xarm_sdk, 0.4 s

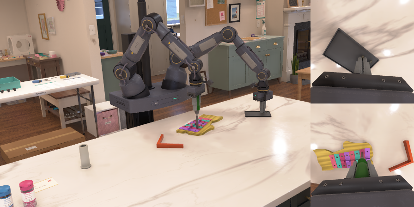R 448 -1 900, -1 0 -100, 35 -94 0, 29. L 495 477 778, 0 0 -100, 20 98 0, 3. Base. Camera 1759 -1111 1434, -80 52 -28, 56 83 -7
right.set_servo_cartesian([448.2, -0.8, 899.9, -179.8, 0.5, 20.7])
right.set_gripper_position(225)
left.set_servo_cartesian([494.9, 477.0, 777.9, -179.9, 0.3, 168.6])
left.set_gripper_position(20)
base.move(0.0, 0.0, 0.0)

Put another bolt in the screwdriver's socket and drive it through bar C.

right.set_servo_cartesian([447.4, 0.0, 917.6, -179.5, 0.1, 20.7])
right.set_gripper_position(0)
left.set_servo_cartesian([488.6, 455.0, 807.5, -179.5, -1.6, 178.2])
left.set_gripper_position(0)
base.move(0.0, -0.1, 0.0)
